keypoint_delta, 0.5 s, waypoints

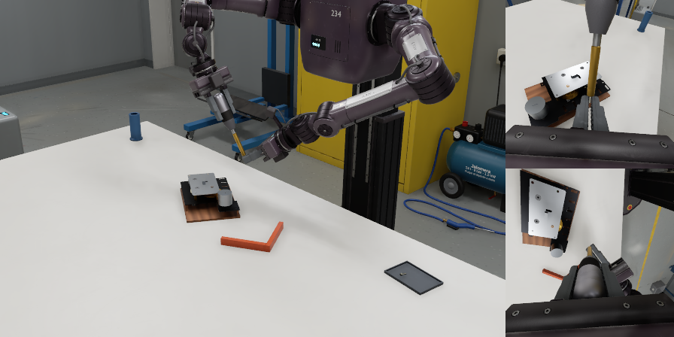R -82 580 1721, 40 90 -18, 79 -23 57, 35. L -17 706 1692, -75 56 35, 41 -1 91, 4. Base. Camera 842, 0 40 92, 100 1 0

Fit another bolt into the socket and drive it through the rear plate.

R498497501529491520475507480 L508498497503499507496499493 B500500500
